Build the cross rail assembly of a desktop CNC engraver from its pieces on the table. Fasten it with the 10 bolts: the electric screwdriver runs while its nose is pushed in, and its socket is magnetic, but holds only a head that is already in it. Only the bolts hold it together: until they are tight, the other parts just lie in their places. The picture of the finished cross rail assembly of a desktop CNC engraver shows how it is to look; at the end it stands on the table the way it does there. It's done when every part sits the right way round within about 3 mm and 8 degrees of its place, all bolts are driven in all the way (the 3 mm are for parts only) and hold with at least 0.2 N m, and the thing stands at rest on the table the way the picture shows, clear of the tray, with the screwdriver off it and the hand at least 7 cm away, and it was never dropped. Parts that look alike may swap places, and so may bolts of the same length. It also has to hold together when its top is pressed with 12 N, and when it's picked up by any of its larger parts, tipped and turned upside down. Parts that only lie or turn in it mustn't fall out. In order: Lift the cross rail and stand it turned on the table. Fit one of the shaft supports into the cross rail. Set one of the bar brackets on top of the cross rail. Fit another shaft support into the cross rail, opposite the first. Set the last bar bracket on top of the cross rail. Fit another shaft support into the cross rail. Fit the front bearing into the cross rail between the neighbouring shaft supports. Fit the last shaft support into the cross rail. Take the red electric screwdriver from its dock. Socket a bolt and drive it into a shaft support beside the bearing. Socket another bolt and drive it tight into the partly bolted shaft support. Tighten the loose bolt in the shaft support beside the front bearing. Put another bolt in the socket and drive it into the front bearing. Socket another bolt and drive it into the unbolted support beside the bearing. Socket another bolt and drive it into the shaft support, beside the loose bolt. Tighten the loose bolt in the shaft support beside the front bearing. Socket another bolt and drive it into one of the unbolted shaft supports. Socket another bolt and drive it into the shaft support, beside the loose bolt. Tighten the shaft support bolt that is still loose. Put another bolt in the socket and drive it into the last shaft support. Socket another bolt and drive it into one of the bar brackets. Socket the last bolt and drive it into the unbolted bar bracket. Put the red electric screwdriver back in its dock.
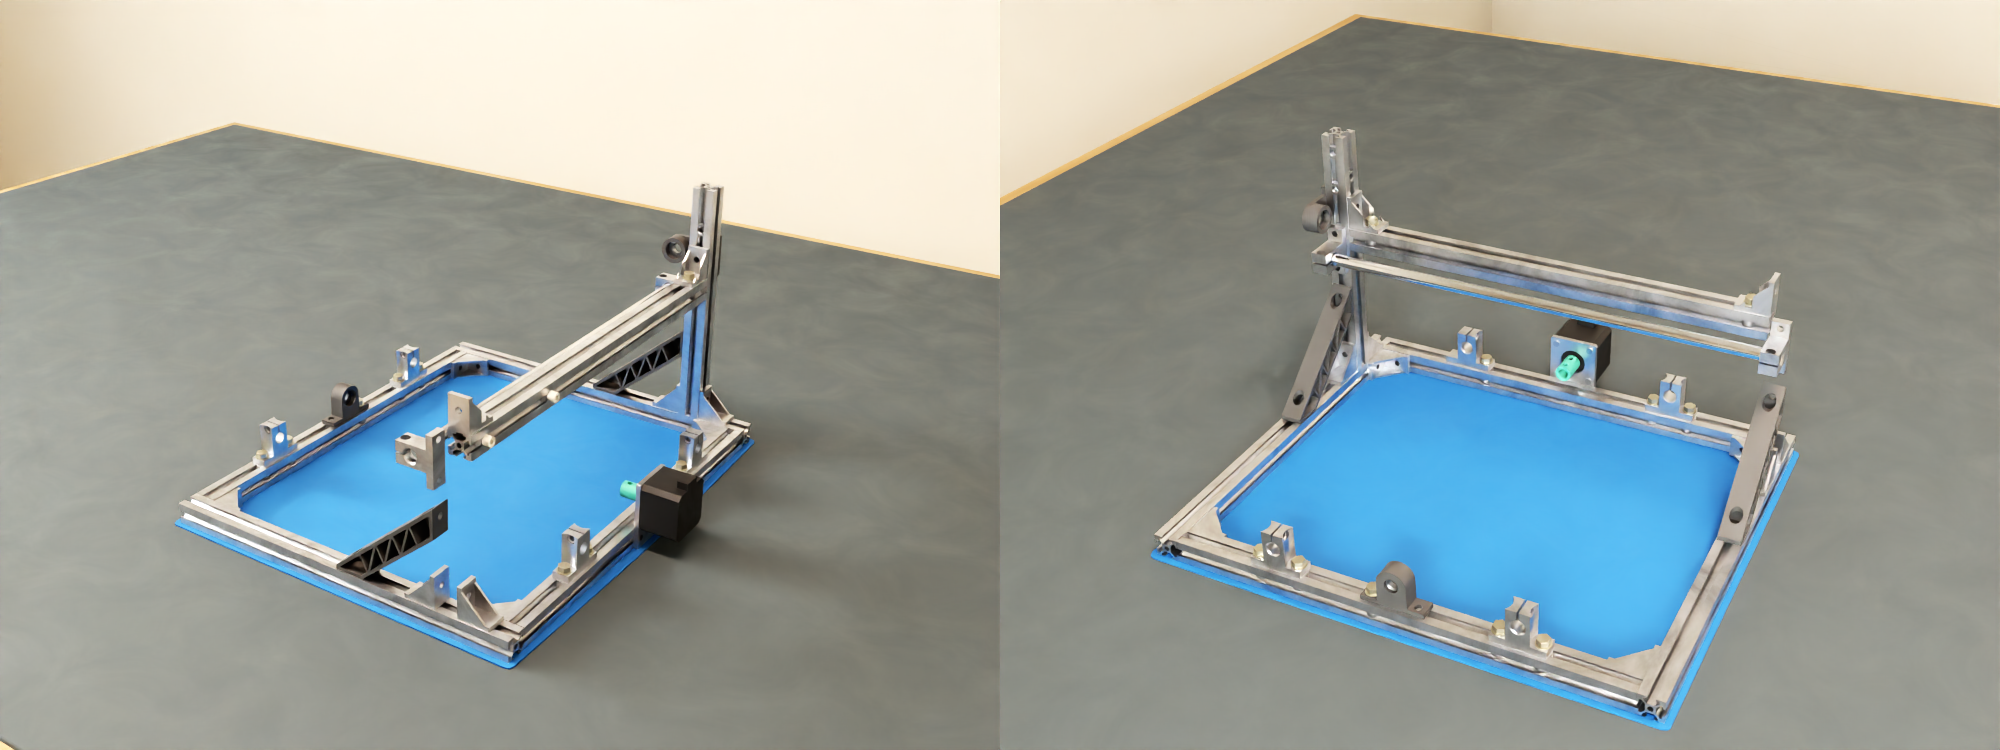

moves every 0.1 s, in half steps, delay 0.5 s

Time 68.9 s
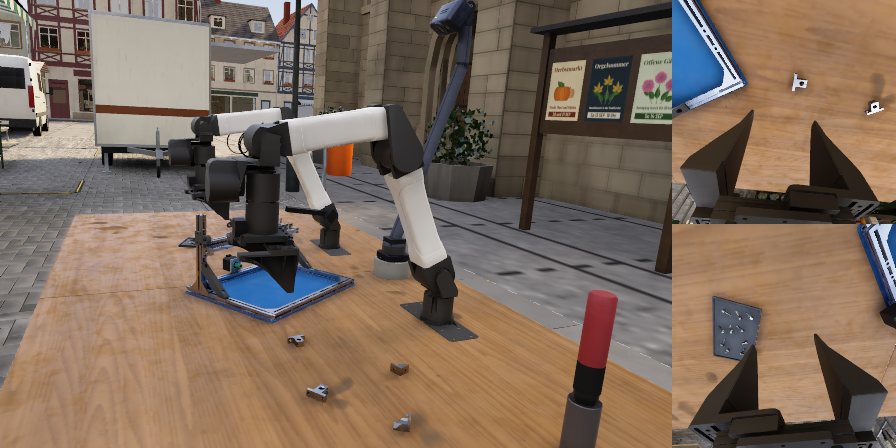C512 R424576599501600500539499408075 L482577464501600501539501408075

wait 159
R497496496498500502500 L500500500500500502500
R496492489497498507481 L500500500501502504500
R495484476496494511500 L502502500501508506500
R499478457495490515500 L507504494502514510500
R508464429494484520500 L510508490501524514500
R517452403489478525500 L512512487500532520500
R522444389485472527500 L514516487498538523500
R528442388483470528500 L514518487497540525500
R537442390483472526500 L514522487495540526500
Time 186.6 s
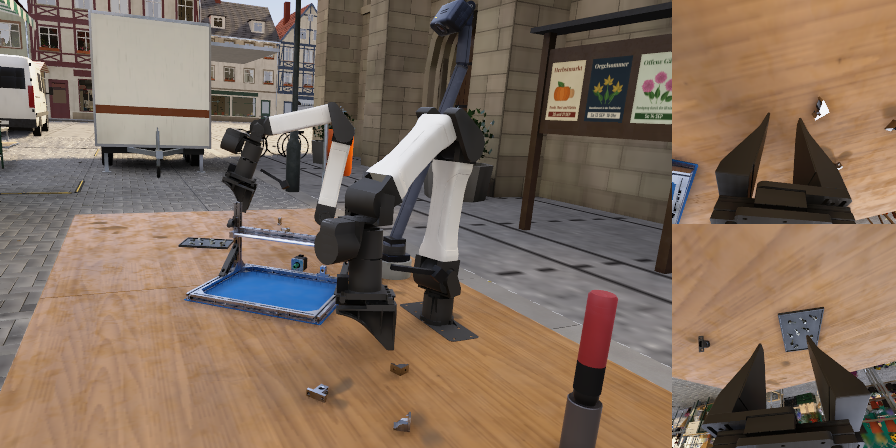C512 R433576634463593497500497400056 L530597450501599489509489401036

L507496482494466532500
L509498484494466530500
L511498483494466530500
L511498483494464530500
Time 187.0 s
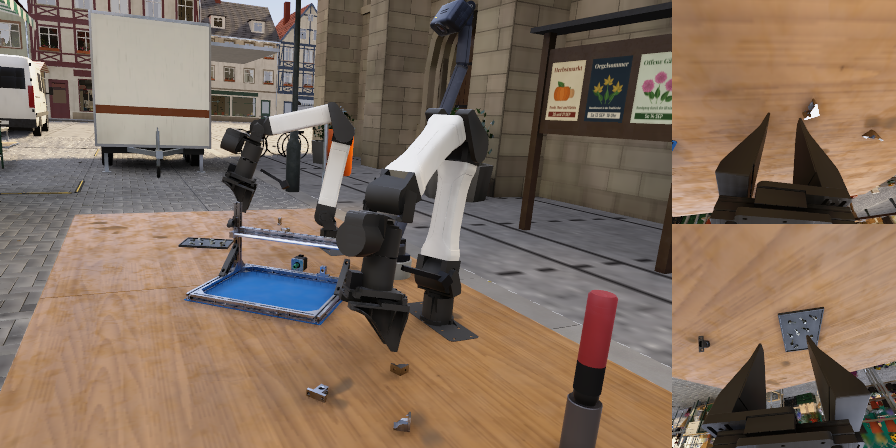C512 R433576634463593497500497400056 L530596447487598484530488405036

L513498483492466532500
L513498485492468532500
L514498487491472528500
L510498490492476522500
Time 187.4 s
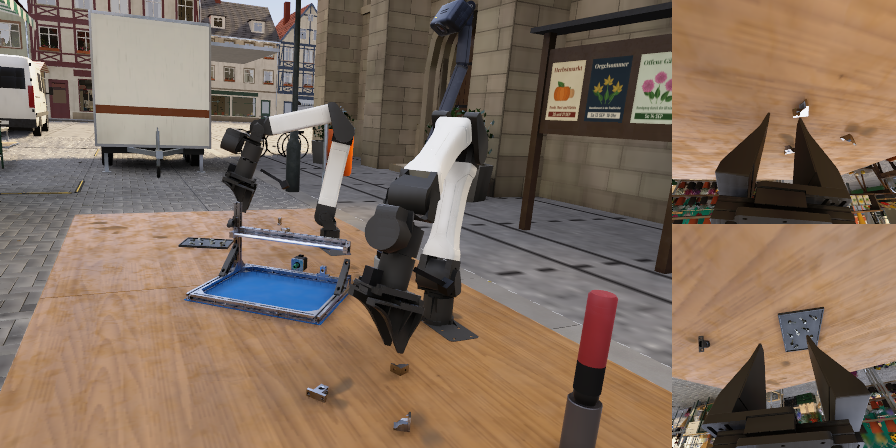C512 R433576634463593497500497400056 L531596444474594476550492414036

L507500493495484515500
L504502497496490511500
hold
hold
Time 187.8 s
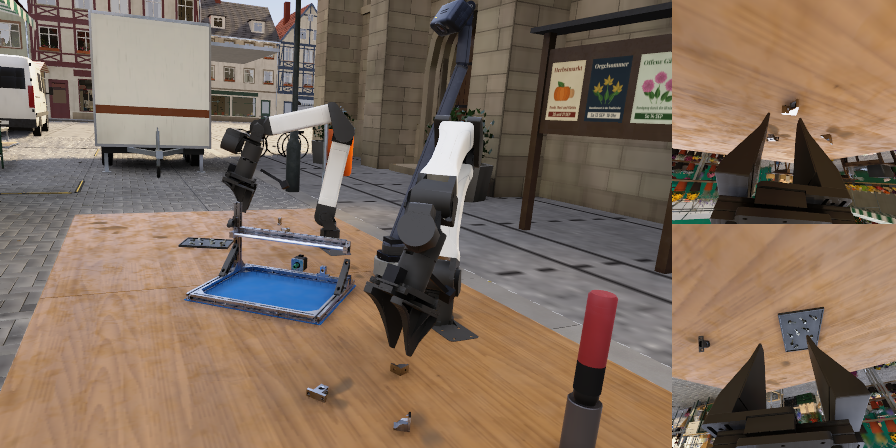C512 R433576634463593497500497400056 L533595441464587466566499425036

hold
hold
hold
hold
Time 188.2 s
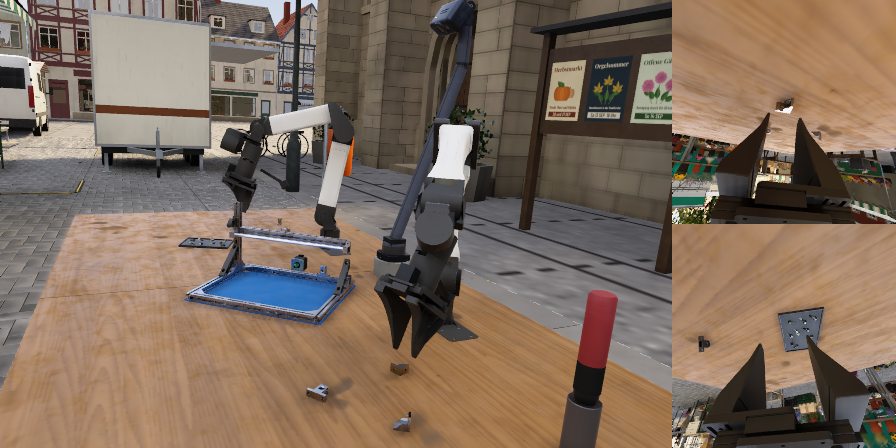C512 R433576634463593497500497400056 L534595440461584462571501430036

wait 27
L498504500500500502500
L498510500502500500500
L496518501
L493526497
L491530496
L486530493
L489528494
L491522496
L496516499
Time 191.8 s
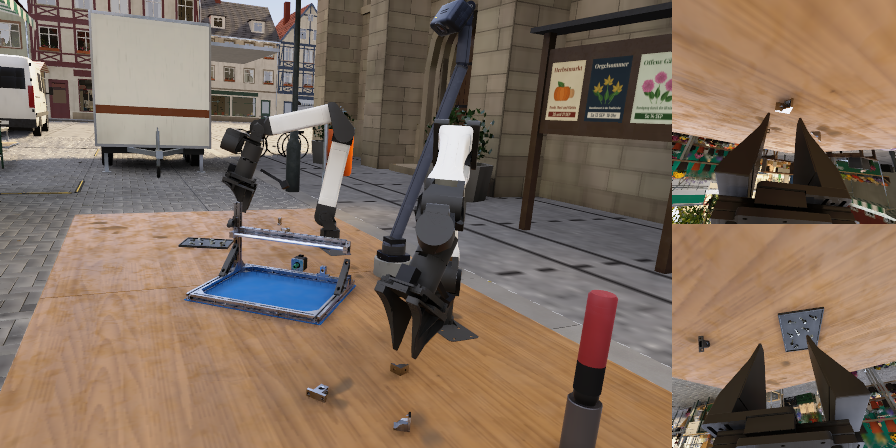C512 R433576634463593497500497400056 L534596440461584462571501430036

hold
L498510502502500498500
hold
L501508504502500498464
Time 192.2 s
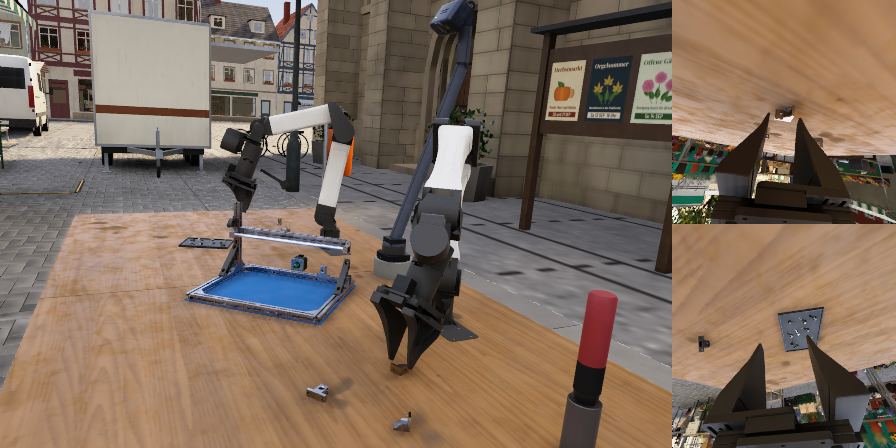C512 R433576634463593497500497400056 L532600438460584462571502430036

hold
hold
hold
hold
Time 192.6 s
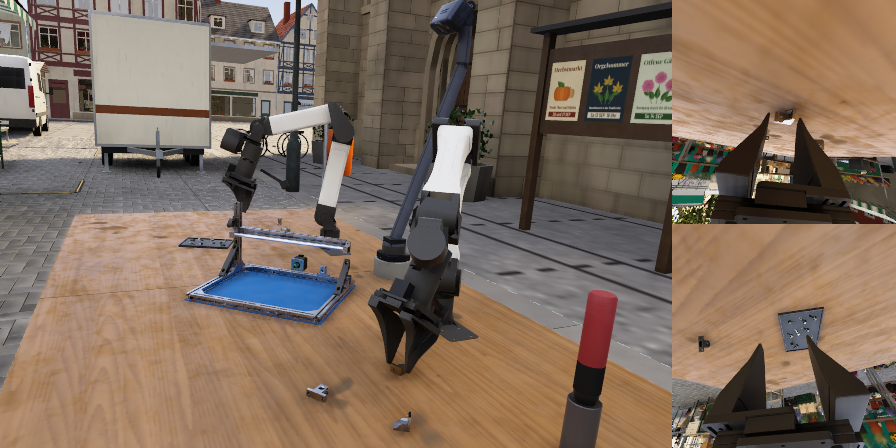C512 R433576634463593497500497400056 L531601438461584462571501430036

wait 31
L500502502500500500500
L500494498
L497486496498500500500
L495478497500500500500
L493470497500498502500
L492466500502496502500
L489472506507494503500
L484482513515490501500
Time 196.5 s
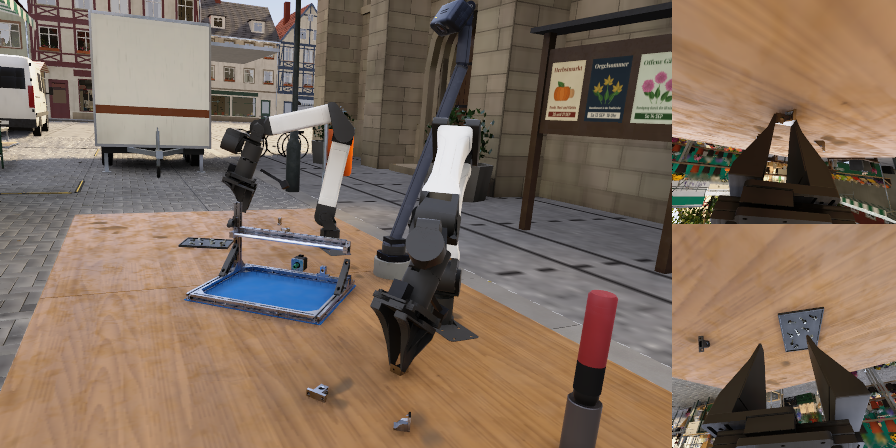C512 R433576634463593497500497400056 L531601438461584462571502429021

L478488521523486502500
L471490528529482500500
L468492535535480499500
L466494542536480497500
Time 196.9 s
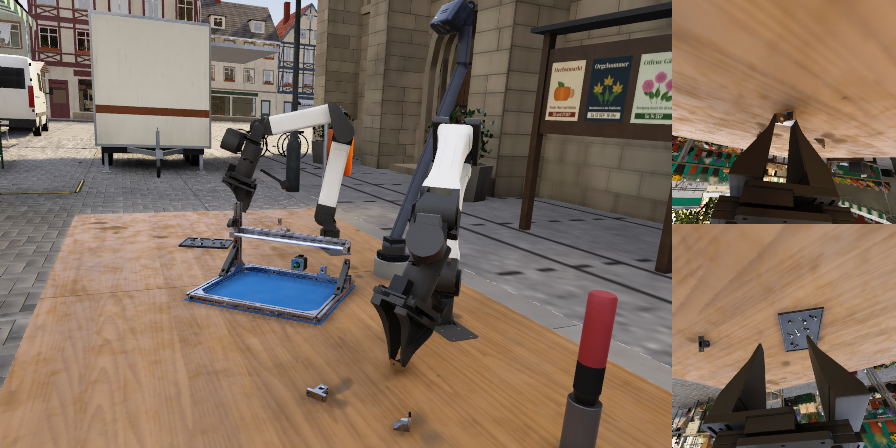C512 R433576634463593497500497400056 L531598439461585464572504430021

L467498548539480492500
L470502553539482490500
L475504556539482490500
L481502555538482486500
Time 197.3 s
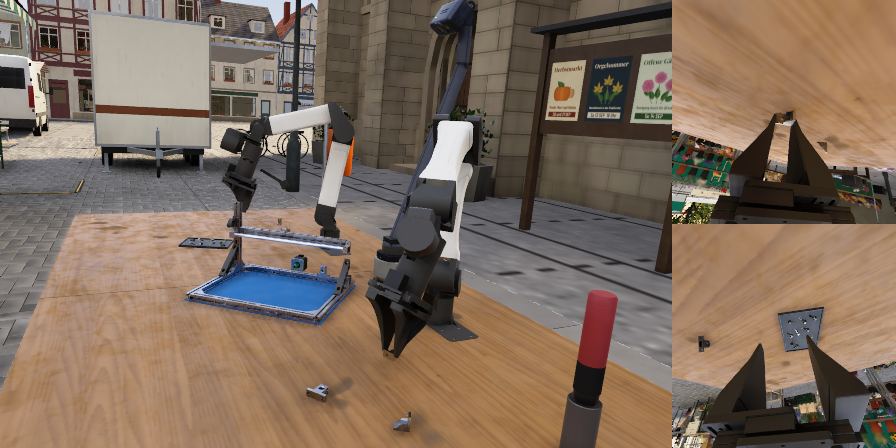C512 R433576634463593497500497400056 L527596443462589473577514438021

L482502555538482484500
L484500552537482482500
L486498552536482478500
L488496551534482477500
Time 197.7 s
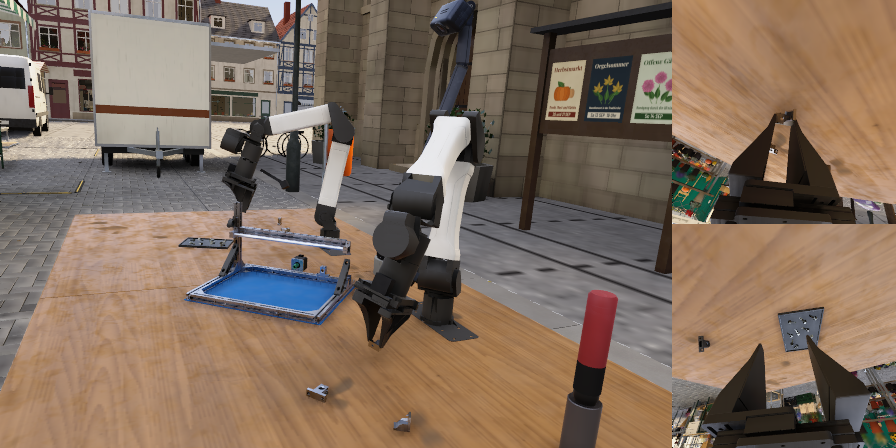C512 R433576634463593497500497400056 L522597451468594490584524452021

L490494553532482475500
L492494553531482473500
L494494552529484472500
L494496550529484470500
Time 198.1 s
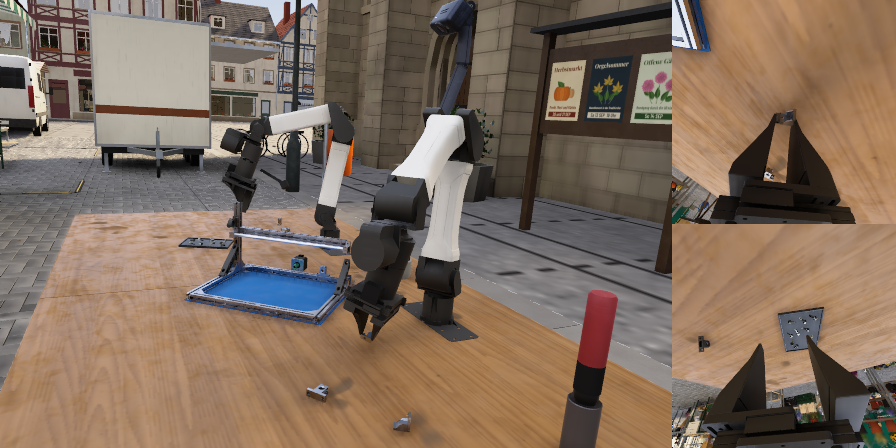C512 R433576634463593497500497400056 L520597461477597508591524467021

L493500546525486471500
L493506538521488473500
L496512529516492480500
L498520521512494487500
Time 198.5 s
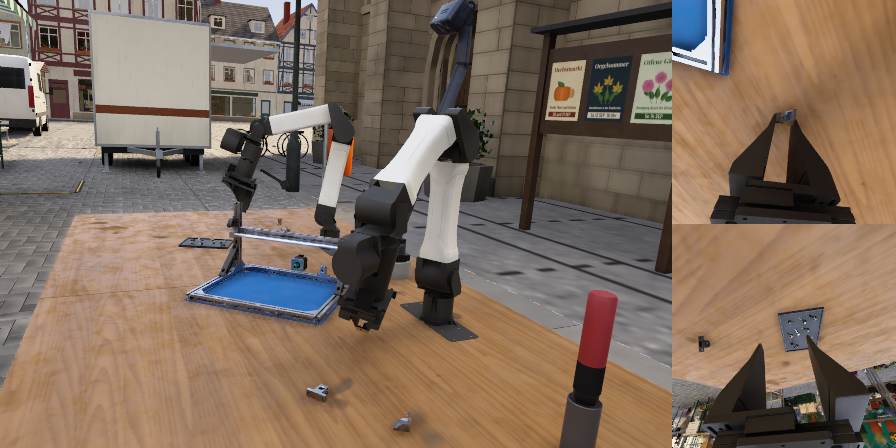C512 R433576634463593497500497400056 L519597470490596525597515481021

L501520514
hold
L502510508
hold
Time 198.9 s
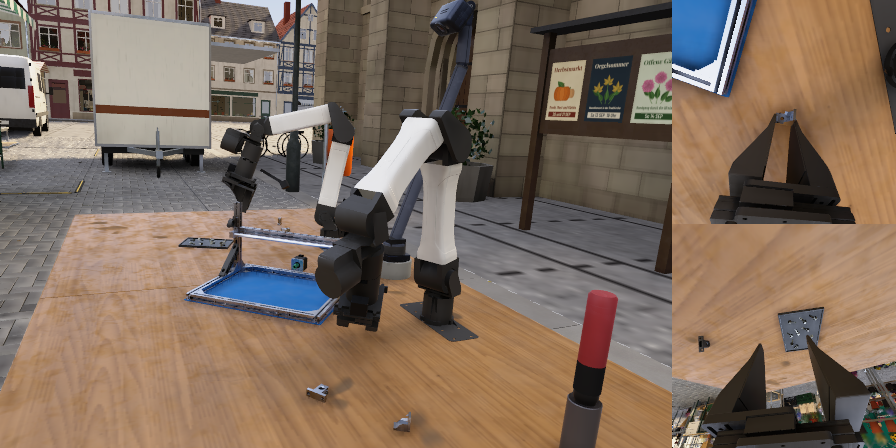C512 R433576634463593497500497400056 L518597478504592538599500490021

hold
hold
hold
hold
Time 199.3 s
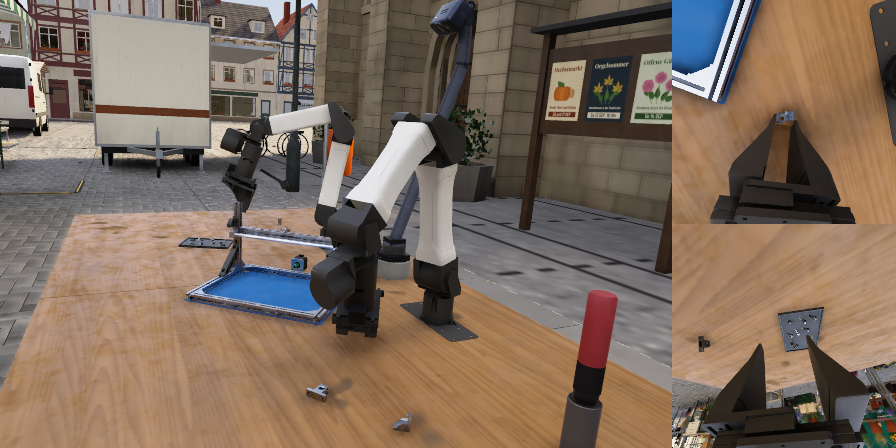C512 R433576634463593497500497400056 L518600479506591540600497491021

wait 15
L501506506
L503508504502500500500
L503510504
L503510505502502500500
L503510505
hold
hold
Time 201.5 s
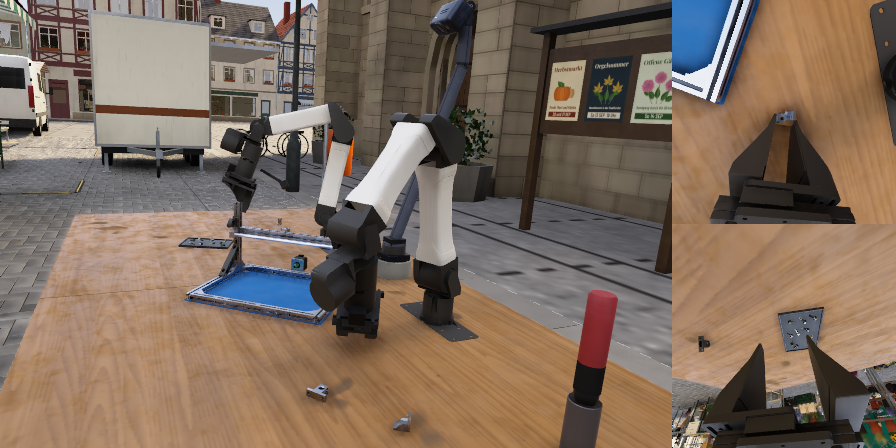C512 R433576634463593497500497400056 L518600479506591541600497491021

hold
L503508504
L500504502500500500521
hold
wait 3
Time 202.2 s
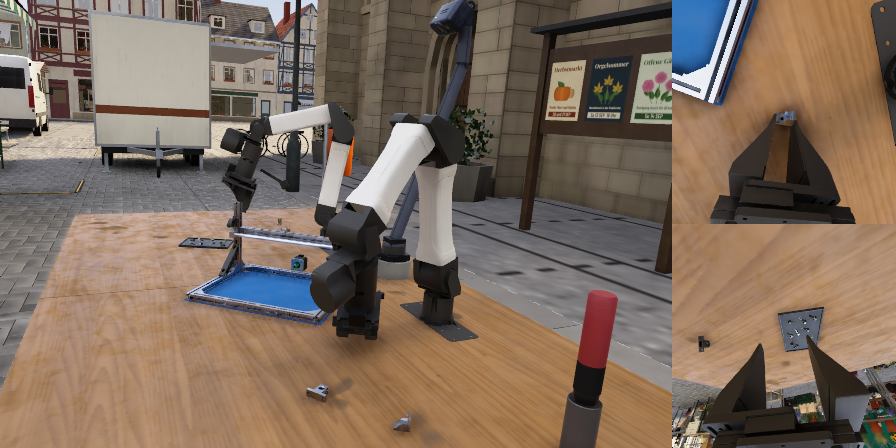C512 R433576634463593497500497400056 L518601479506591541600497491021

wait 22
L500502500
L500500498
L499494496
L498484490498500500500
L497472486496502503486
L496464480
L499462484495506505500
L498470490495512505500
L501480496494518509500
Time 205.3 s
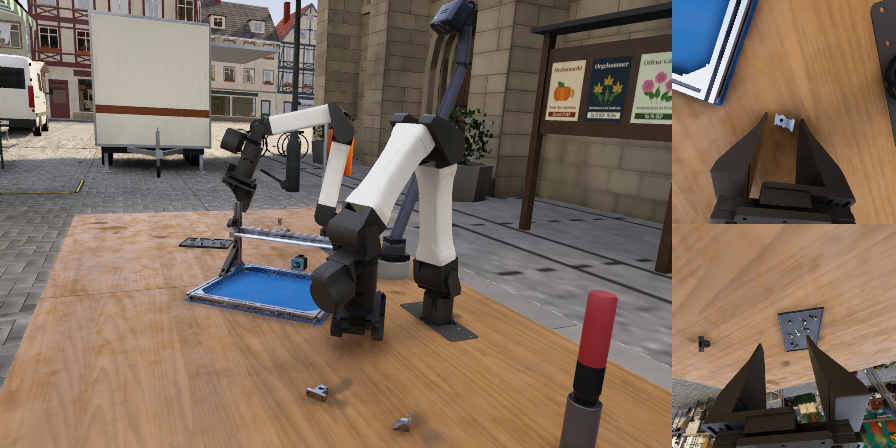C512 R433576634463593497500497400056 L519600479506591541600497491042

L504490497490522512500
L504494501489528515500
L505496503487534515500
L509500506489538515500
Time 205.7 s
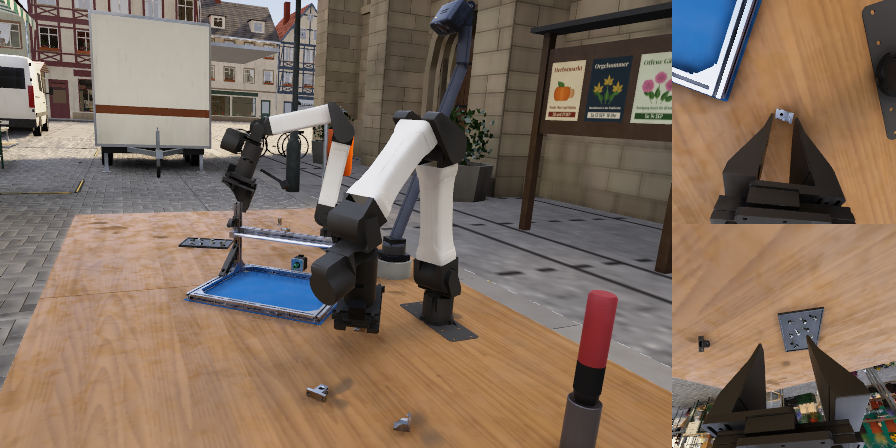C512 R433576634463593497500497400056 L518596477506592540599498489028

L509500506487540515500
L509500506487540517500
L507500505487540517500
L507500503487540517500
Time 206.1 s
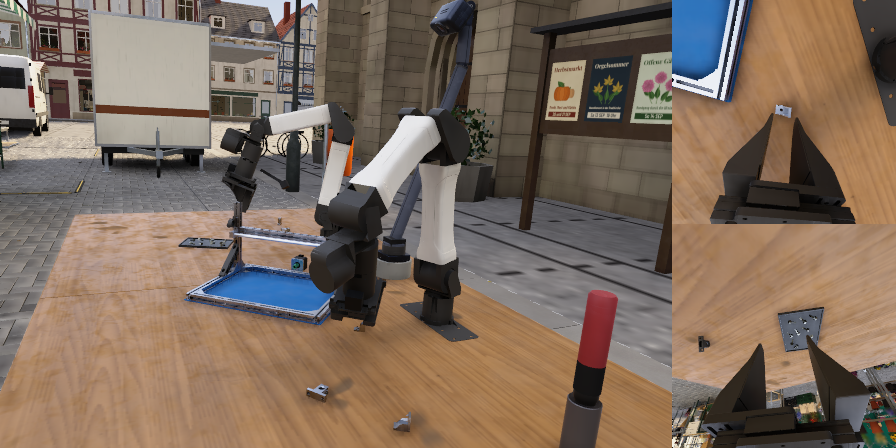C512 R433576634463593497500497400056 L518594477504594535597504476028

L507502503487542515500
L509502502487542515500
L508502500487542515500
L508500498487542515500
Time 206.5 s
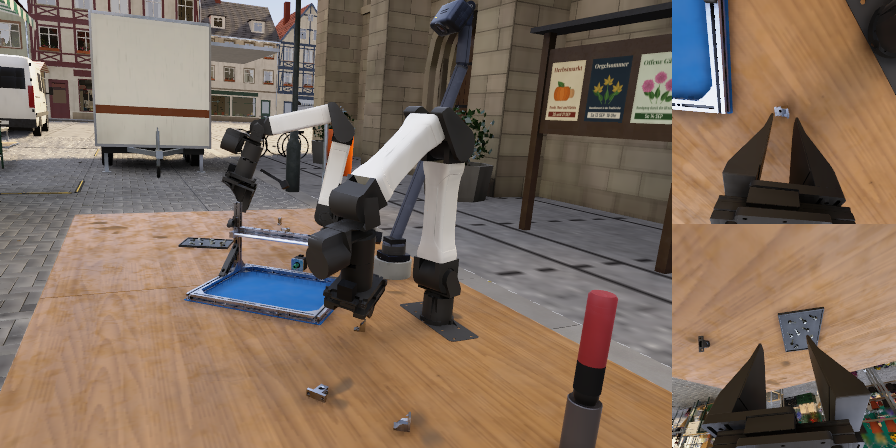C512 R433576634463593497500497400056 L520594478503596528589511455028

L505500497486542513500
L505500497486540513500
L504500497486540513500
L504500497486542513500
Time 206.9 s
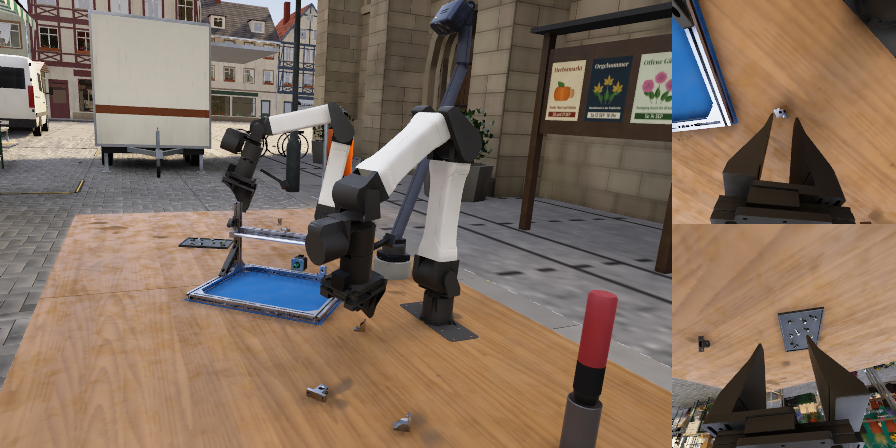C512 R433576634463593497500497400056 L521594478500598521574514434028

L502500498486542513500
L500502498486542513500
L498502500486542513500
L498504500486542513500
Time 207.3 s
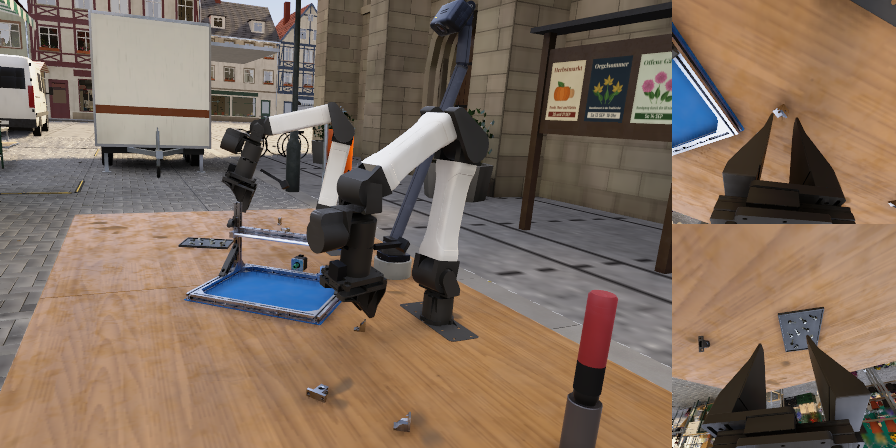C512 R433576634463593497500497400056 L521594477496599514556514418028

L498502500488542513500
L498502500488542513500
L498502500488540511500
L500504502490538510500
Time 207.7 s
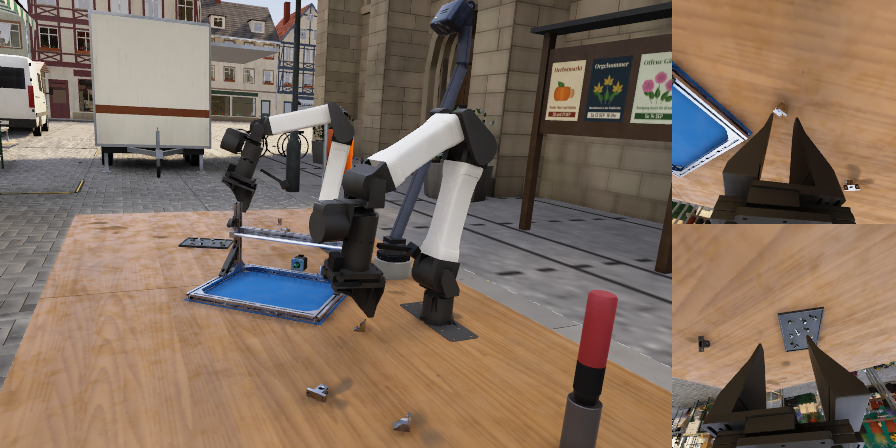C512 R433576634463593497500497400056 L521594477492599509536512408028

L500506502491532508500
L502506502493524506500
L502506502495514503500
L502504502
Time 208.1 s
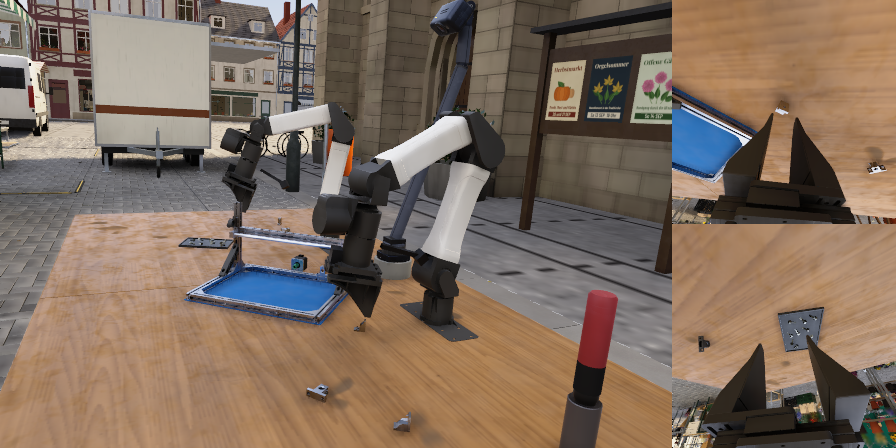C512 R433576634463593497500497400056 L521594477485599505509506401028

hold
hold
hold
hold
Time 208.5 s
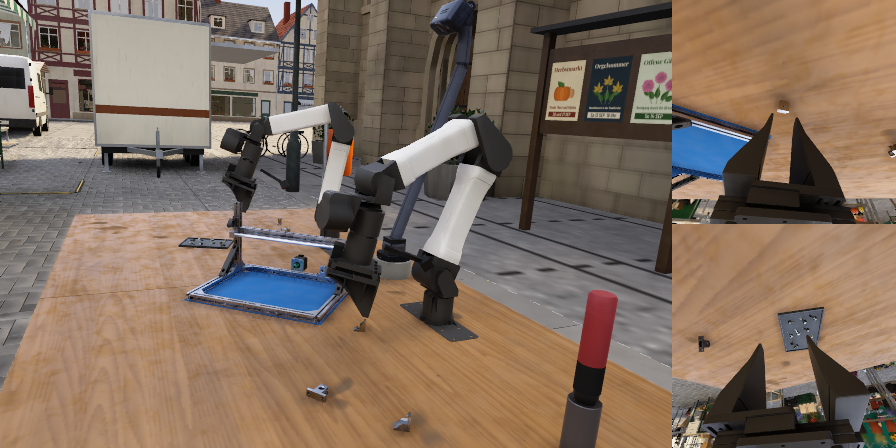C512 R433576634463593497500497400056 L521594478482598504492502400028

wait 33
L500508502500502500500
L500516502
L498524502
L495528505502502498500
L495532505
L495532505
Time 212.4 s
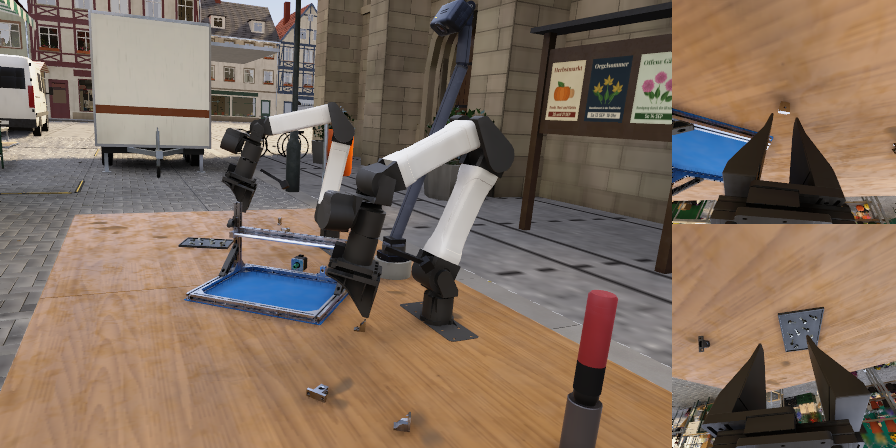C512 R433576634463593497500497400056 L521595478482598503491502400028

L497528505
L496520503
L498514502500500500500
hold
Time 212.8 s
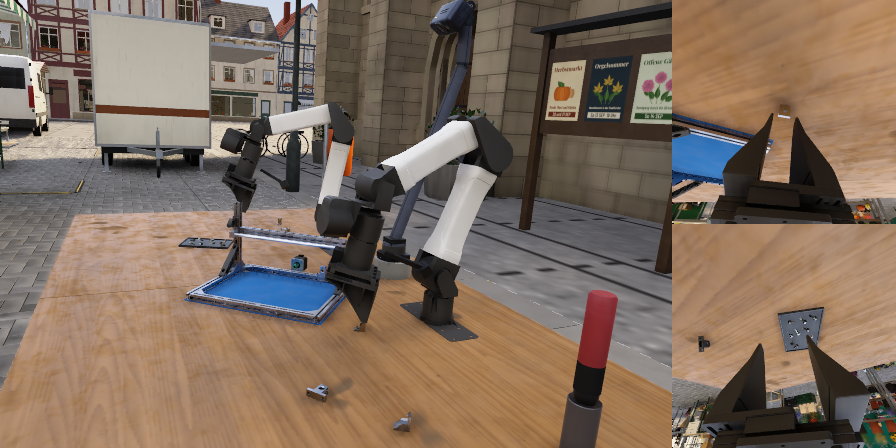C512 R433576634463593497500497400056 L520598478482598504490502400028

hold
L503504504
L503504504500500498472
hold
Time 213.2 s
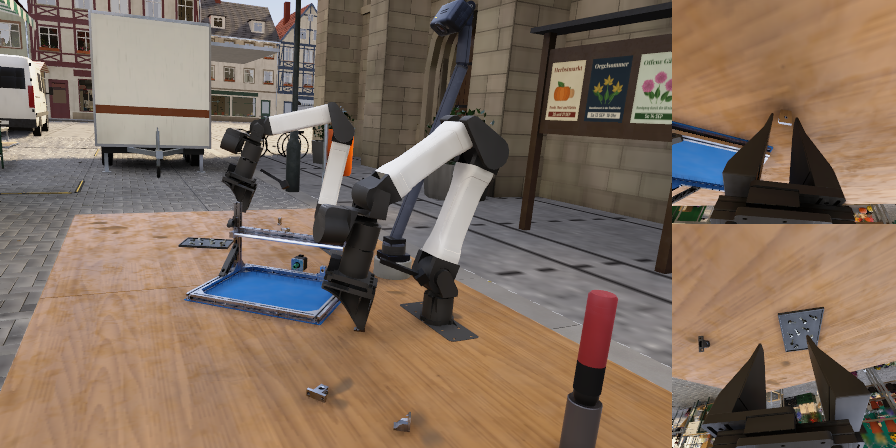C512 R433576634463593497500497400056 L519601478482598504490502401028

hold
hold
hold
hold
hold
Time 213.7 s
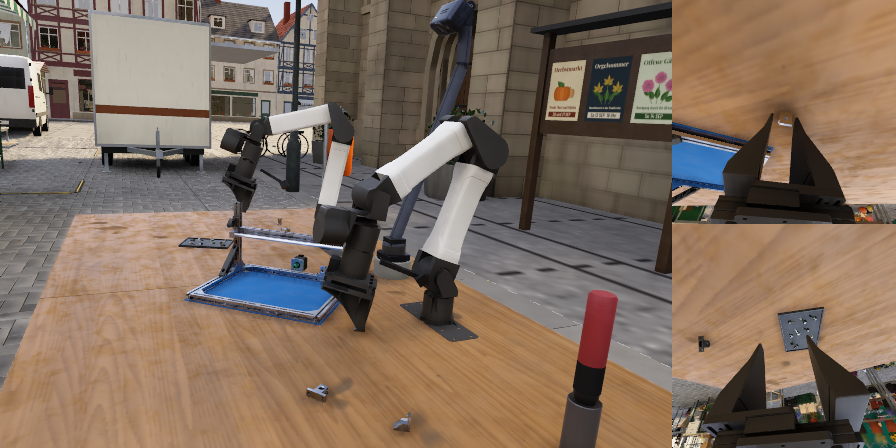C512 R433576634463593497500497400056 L519602478482598504490502401015

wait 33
L502502502500500500500
L498494500
L494486499498500502500
L494478499
L488470500
L482464504499502504500
L476460511496504503500
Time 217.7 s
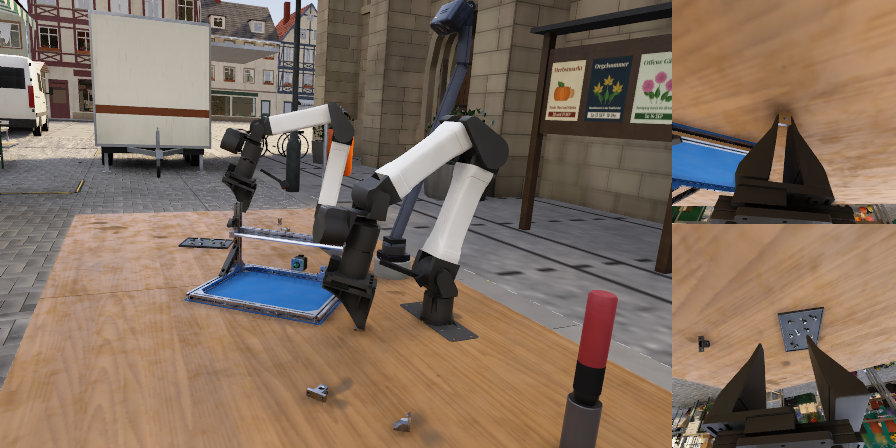C512 R433576634463593497500497400056 L519602478482598504490502401013

L466456521496506503500
L456450535498508502500
L450442553498510502500
L448438568498510502500
